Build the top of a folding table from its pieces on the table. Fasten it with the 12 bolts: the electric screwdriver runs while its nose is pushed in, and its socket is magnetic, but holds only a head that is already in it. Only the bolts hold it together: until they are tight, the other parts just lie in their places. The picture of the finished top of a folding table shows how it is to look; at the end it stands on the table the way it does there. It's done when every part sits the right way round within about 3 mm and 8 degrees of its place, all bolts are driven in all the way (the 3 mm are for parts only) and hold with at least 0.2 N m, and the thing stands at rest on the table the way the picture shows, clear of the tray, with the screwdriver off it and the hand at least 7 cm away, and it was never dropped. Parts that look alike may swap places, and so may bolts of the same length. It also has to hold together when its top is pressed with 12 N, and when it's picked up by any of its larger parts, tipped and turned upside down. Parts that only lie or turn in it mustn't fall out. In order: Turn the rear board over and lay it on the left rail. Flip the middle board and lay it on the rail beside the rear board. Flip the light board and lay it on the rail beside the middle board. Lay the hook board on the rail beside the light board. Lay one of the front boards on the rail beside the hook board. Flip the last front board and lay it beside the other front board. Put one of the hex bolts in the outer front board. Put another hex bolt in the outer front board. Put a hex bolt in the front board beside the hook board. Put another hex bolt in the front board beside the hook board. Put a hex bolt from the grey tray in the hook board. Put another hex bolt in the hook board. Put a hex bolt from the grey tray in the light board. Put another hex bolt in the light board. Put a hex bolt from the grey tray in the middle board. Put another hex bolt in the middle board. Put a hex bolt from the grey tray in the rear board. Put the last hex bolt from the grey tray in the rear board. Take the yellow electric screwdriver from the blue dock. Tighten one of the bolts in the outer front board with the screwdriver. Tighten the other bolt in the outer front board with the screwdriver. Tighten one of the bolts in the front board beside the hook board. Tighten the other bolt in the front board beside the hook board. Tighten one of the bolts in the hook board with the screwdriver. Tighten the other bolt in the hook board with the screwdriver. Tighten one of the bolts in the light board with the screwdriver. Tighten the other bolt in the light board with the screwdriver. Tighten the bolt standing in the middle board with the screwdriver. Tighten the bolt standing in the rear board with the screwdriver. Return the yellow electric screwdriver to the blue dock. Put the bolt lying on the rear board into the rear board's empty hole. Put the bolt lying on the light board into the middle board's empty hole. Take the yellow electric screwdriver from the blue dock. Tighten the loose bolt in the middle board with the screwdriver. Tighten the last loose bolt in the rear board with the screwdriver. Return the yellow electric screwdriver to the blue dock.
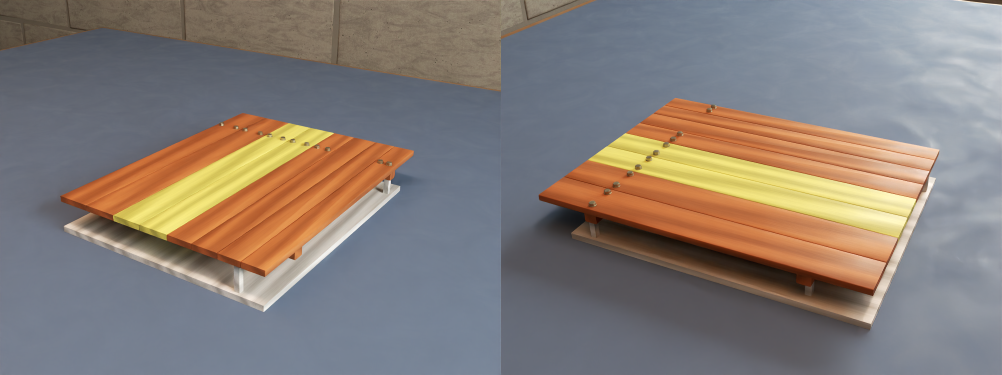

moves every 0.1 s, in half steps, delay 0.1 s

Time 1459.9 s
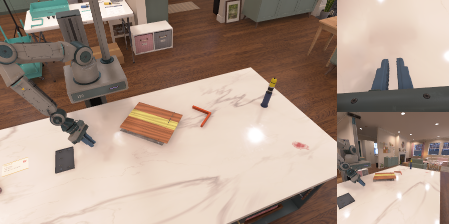C545 R391748436558581491487498401012e319625464

R409500473503470474500
R411500475503470474500
R411500473503470474500
R411498473505470474500
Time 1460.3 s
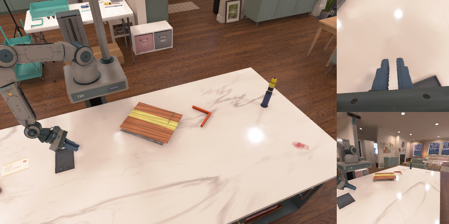C545 R372748430573568505508499400012e317628463

R411498475506472477500e494570477
R421504479506474479500
R446520486505480483500e509574473
R467534492502488488500e515566474
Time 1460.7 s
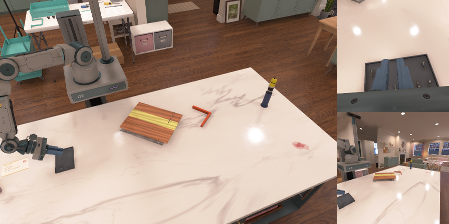C545 R354748424580555523528500404012e315642459

R487540495
R496534497500498498500
R500518500
hold
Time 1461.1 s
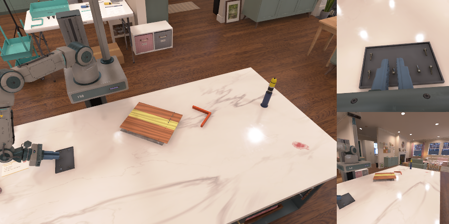C545 R349755423582550529533499406012e317654455

hold
hold
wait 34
R500502500
R500506500
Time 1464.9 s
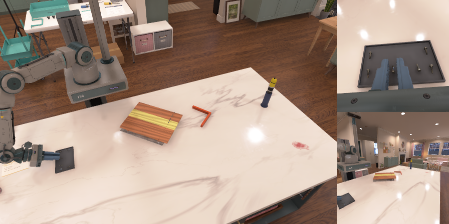C545 R349755423582550529534499406012e317655455

R502510502
R502512502
R500510502500498500500
R500508502
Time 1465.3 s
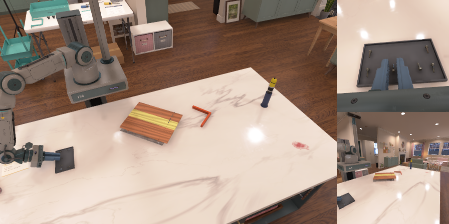C545 R349757423582550529534499406012e317656455

R500508500
R500508500
R500508500
hold
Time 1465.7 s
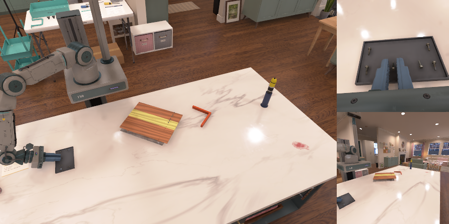C545 R349759423581550529534499406012e317658455

hold
hold
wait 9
R500502500500500502488
hold
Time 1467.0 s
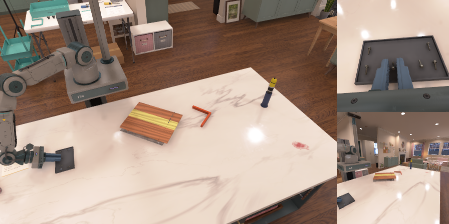C545 R349759423582550529534499406012e317659455

hold
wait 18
R502490500
R502474500
R509454504500504502500
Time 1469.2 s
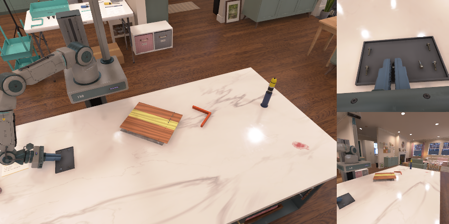C545 R349758424581550529534499406006e317658455

R519442506499506504500
R541448512496512509500
R564466518495520517500
R581484523494526521500
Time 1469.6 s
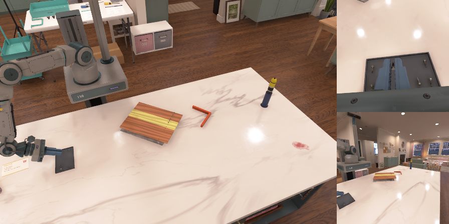C545 R355748425580555523528499404006e318643456

R589494525496528524500e521422516
R589500525498528524500
R589500525498528524500
R587500525499528524500
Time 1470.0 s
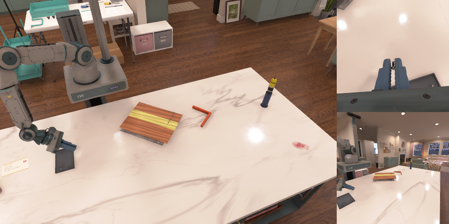C545 R374747431573568506508500400006e323627460

R583498526501528525500
R582498530503528525500e493486513
R584500530503526525500
R586498528503528525500e465540500
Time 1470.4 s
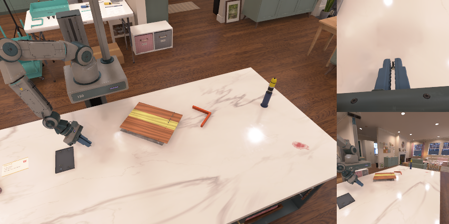C545 R392747436559580494488501401006e326620461

R589498527505528525500
R587496525506528523500
R584500528506528523500e539552452
R584500530508528524500
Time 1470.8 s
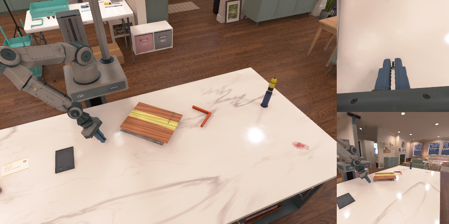C545 R410746442542590487469501405006e324628458

R584498532510528522500e594524444
R585496534512528523500
R585496534512528523500e622510456
R585496532512528521500
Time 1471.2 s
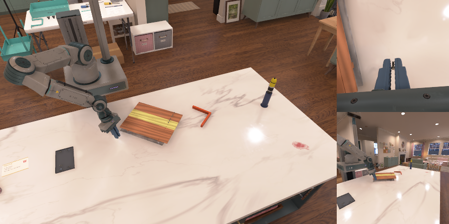C545 R427746449524596487450501414006e342634447

R585496534515528519500
R587496533515528519500e615514483
R589496533517528517500
R589496533517528517500
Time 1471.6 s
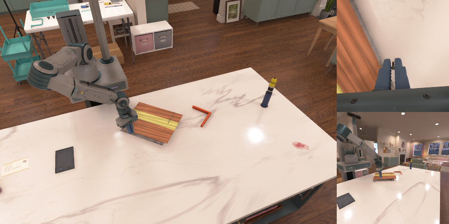C545 R446745456508600494433501426006e368636441

R587494533517528515500e596532500
R589494535520528514500
R591494537520528514500
R593494538520528512500e587540512
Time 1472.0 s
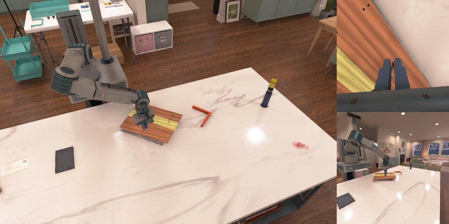C545 R464744463497600508419502441006e388643441

R591496537521528510500
R587496535521528510500
R589494535521528508500e573548522
R578502531519524508500
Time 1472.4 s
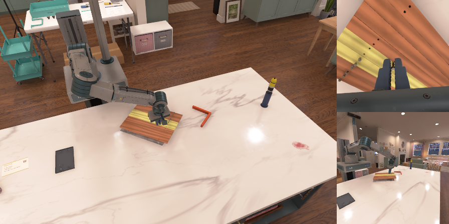C545 R483743471492597524409502459006e406651444

R559512523515518505500
R534520513510512502500
R515528507
R504522503
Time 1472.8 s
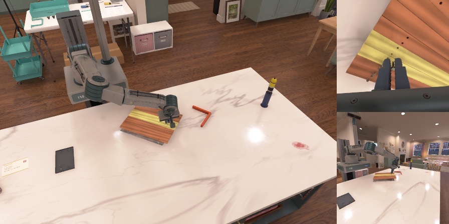C545 R494746475492594534404502471006e416660448

hold
R500502500500500500500
hold
hold
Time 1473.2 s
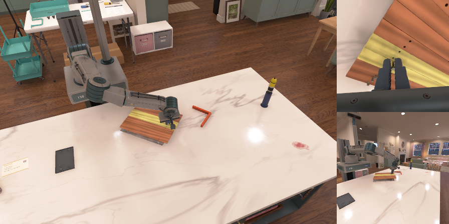C545 R494748476492594534404503471006e417661448

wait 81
R500504500
R498510500498500502500
R498512502
hold
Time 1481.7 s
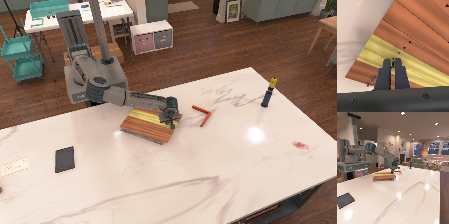C545 R494749476492594534404502471006e417662449

R500502500
hold
hold
hold
hold
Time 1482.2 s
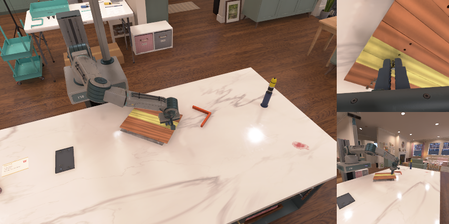C545 R494750476491594533404501471006e418662449

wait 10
R500502500
R500506500
R500508500
hold
hold
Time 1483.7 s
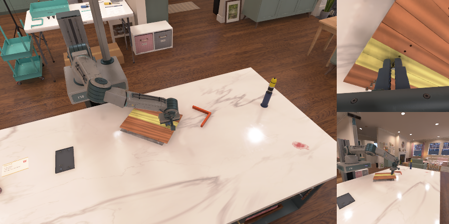C545 R494751476491594533404501471006e418663449

R500500500
hold
hold
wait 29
R500500500500500500514
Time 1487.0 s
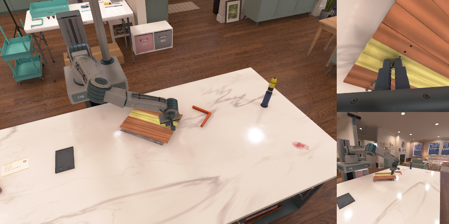C545 R494751476491594533404501471006e418663449

R500500500500500500506
hold
hold
R496492499
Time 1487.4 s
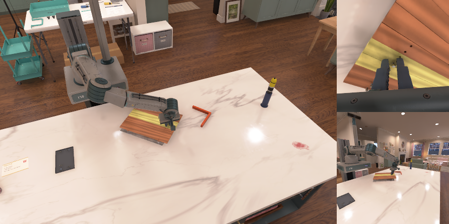C545 R494751476491594533404501471012e418663449

R492478499498498500500
R478472490494492499500
R448478474487484495500e457462482
R424490461481476492500
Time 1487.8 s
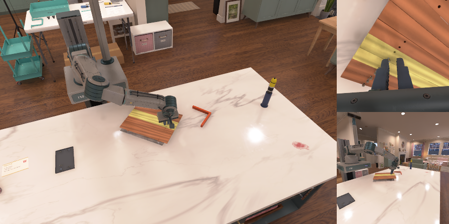C545 R491747474491595530406501467012e416659448

R410498457479472490500
R410500457478470490500e425454478
R411502455478470490500
R411502455478468488500
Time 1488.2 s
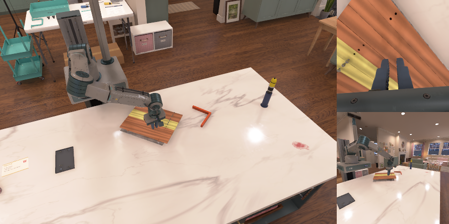C545 R473746465494599513414501449012e402650443

R409502454480470486500e408462489
R409502456481470484500
R409502456483470485500
R412502457483470483500e395472505
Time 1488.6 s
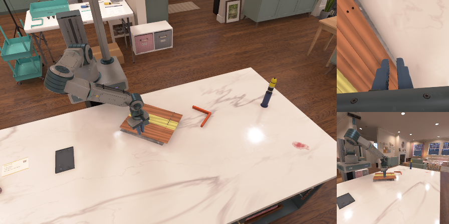C545 R454747456503600498428501431012e383641441

R414500457483470481500
R412500457485470481500e381484514
R414498459485470481500
R416500460486470479500
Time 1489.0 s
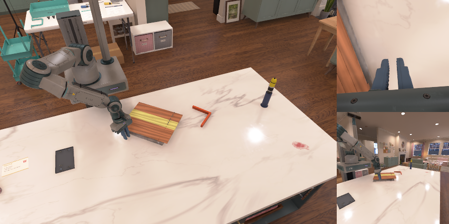C545 R436747447518598489445501417012e360636443

R414500461488472477500e376494540
R414500461490472478500
R414498461490470478500
R416500460492470476500
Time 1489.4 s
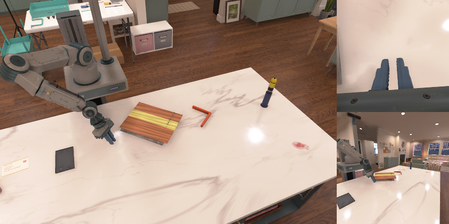C545 R418747439536592486464500407012e335633450

R418500458492470476500
R418498458493470474500e550426516
R418494460495470475500e544454506
R415496468499470475500
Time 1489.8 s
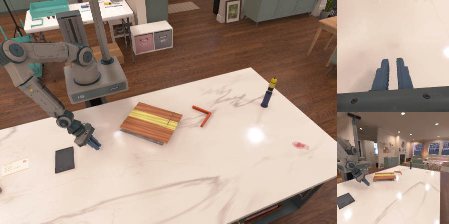C545 R400747430554584491485499401012e334621457

R413500467501470476500
R412502469501470474500
R416500470501470474500e479548484
R414496470503470474500
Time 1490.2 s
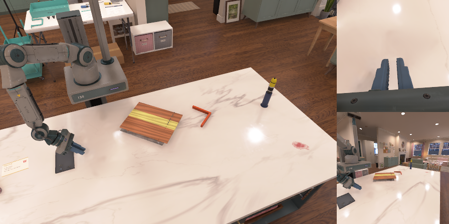C545 R382747423569572504507499400012e333623457

R415494468504470476500
R412498469506470477500
R414502470507472475500
R428512474506476479500
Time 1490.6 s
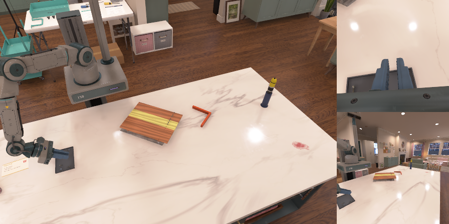C545 R363746417577559523528500404012e328636453

R449526480505482485500
R470538488504490491500
R487542495501496496500e506560489
R496532499500498498500
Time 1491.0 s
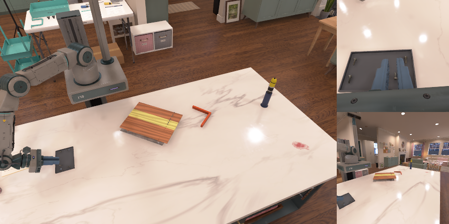C545 R353752413580550533539500408012e325656450

R502514498
hold
hold
hold
hold
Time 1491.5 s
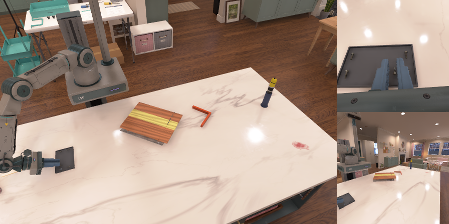C545 R353755413580550534539500408012e326661449

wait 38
R498504500
R498510498
R498512498
R498512498
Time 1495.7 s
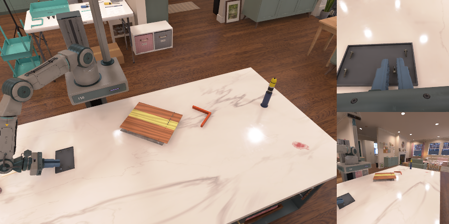C545 R353756413580550534539499408012e326662449

R498512498
R498512498
R500510498
R502508498
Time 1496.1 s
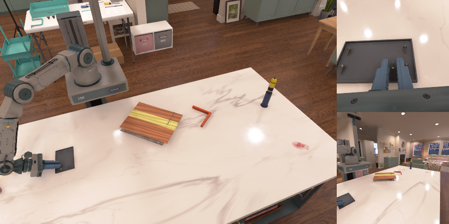C545 R353759412580550534539500408012e326665449

R502508500
R500506500
hold
hold
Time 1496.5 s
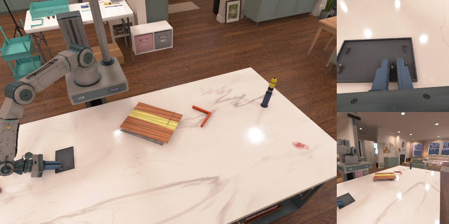C545 R353759412580550534539499408012e326666449

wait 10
R502502500498500502500
hold
R502504500
R500506500
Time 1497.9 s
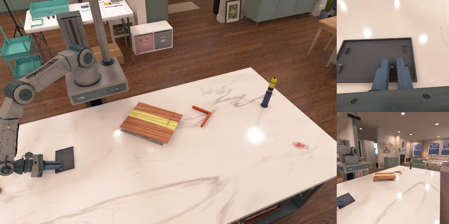C545 R353759412580550533539499408012e326665449

hold
hold
hold
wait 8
R500506502500500502488
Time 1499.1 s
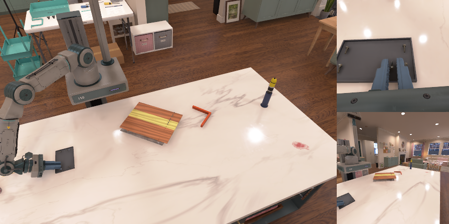C545 R353759412580550533539499408012e326666449

hold
hold
hold
hold
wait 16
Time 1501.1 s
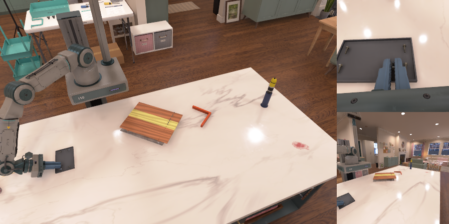C545 R353759412580550533539499408006e326666449

hold
R500498500
R500484500
R506462501500502502500
R515442505499506504500
R533440510496512509500
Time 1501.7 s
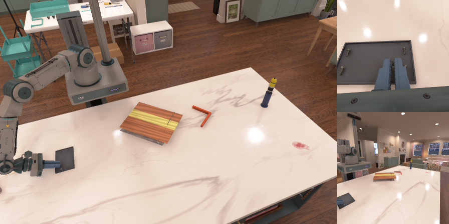C545 R353756412580551533539499408006e326661449

R556458517495520515500
R575480522494526519500
R583494526494528521500
R582498528494530523500
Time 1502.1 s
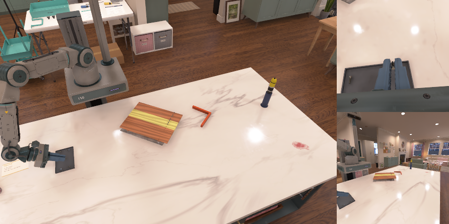C545 R364747415578559521526499404006e330640452

R584500532495530526500e528426522
R585500532498530524500
R584500532498530524500
R582500530499530524500
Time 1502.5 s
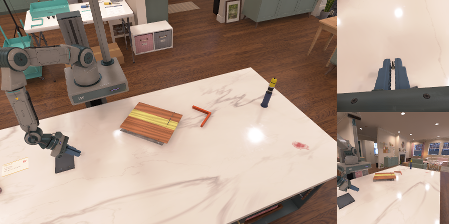C545 R382747421569573502505498400006e336624456

R582500530501530525500
R582502532503530525500e478502508
R583504536503530525500
R579500533504530523500e428574493
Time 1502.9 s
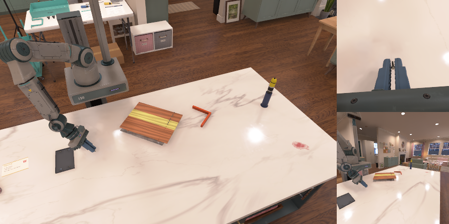C545 R399747428554584490484498401006e338619458

R576496531506530523500
R582498530506530523500e538544458
R584500532506530523500
R581498534508530522500
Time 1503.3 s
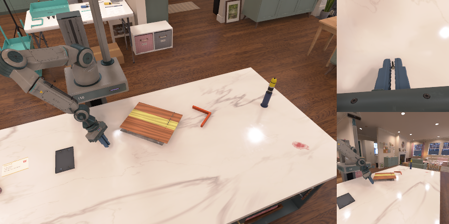C545 R416747435536592484463498407006e333631453

R581496534510528522500e615502461
R583494536512528523500
R581494536512530521500e618508477
R582494538513530519500
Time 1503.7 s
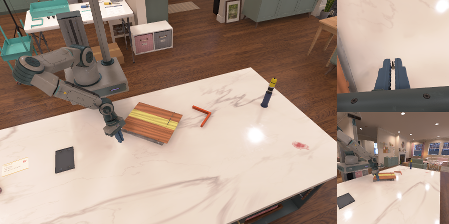C545 R433746442517597485445497417006e356633445

R580496540515530519500
R580496540517528519500e601524493
R582496542517528517500
R582498542517528515500
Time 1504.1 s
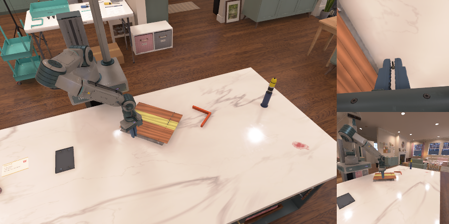C545 R450745450501600493429496430006e378636443

R586496543518530514500e589540505
R588496541520530514500
R588494541520528514500
R588492541520528512500
